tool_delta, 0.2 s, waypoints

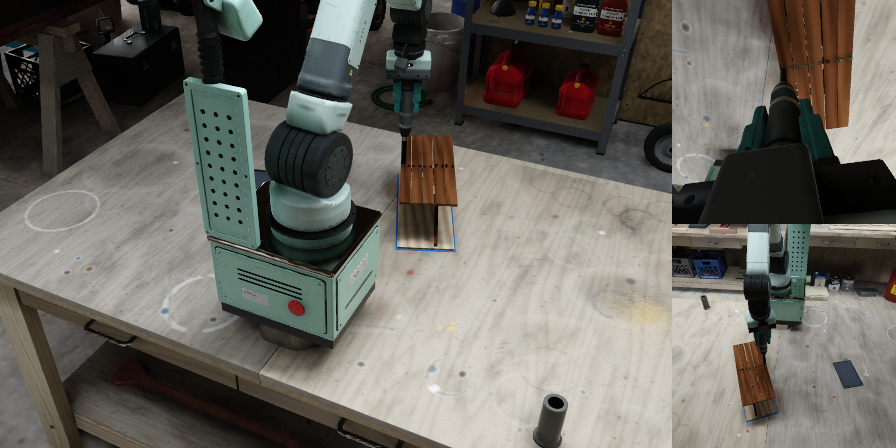R 151 722 1464, 0 100 -1, 100 0 -8, 31. Camera 1003, -1 58 81, 100 1 0

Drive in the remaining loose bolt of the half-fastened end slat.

R499500501500500500469
